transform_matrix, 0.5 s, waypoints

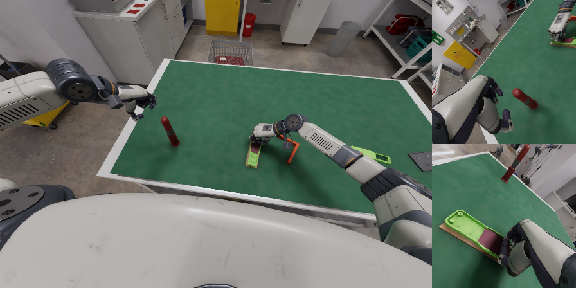R 523 -139 16, 1 5 -100, 16 99 5, 0, tips 18 39 106, 19 50 107, 6 44 71, -10 41 63, -21 39 56. L 441 319 251, 0 -1 -100, -91 42 0, 20, tips 17 -22 107, 17 -71 108, 6 -43 74, -10 -40 66, -21 -39 60. Base. Head 9 60. Camera 116 10 660, 49 8 -87, 15 -99 0
right matrix: -0.987 0.160 0.008 0.523 0.160 0.986 0.050 -0.139 0.000 0.050 -0.999 0.016; gripper: 0.000; thumb: 0.018 0.039 0.106; index: 0.019 0.050 0.107; middle: 0.006 0.044 0.071; ring: -0.010 0.041 0.063; little: -0.021 0.039 0.056
left matrix: -0.418 -0.908 -0.002 0.441 -0.908 0.418 -0.006 0.319 0.006 0.000 -1.000 0.251; gripper: 0.020; thumb: 0.017 -0.022 0.107; index: 0.017 -0.071 0.108; middle: 0.006 -0.043 0.074; ring: -0.010 -0.040 0.066; little: -0.021 -0.039 0.060
base: 0.000 0.000 0.000
head: 0.151 1.047

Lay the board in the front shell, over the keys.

right matrix: -0.987 0.160 0.008 0.520 0.160 0.986 0.050 -0.140 0.000 0.050 -0.999 0.015; thumb: 0.018 0.043 0.104; index: 0.020 0.047 0.106; middle: 0.007 0.044 0.065; ring: -0.010 0.041 0.058; little: -0.021 0.040 0.054
left matrix: -0.418 -0.908 -0.002 0.441 -0.908 0.418 -0.006 0.319 0.006 -0.001 -1.000 0.251; thumb: 0.016 -0.022 0.107; index: 0.016 -0.071 0.107; little: -0.022 -0.039 0.059
head: 0.148 1.046
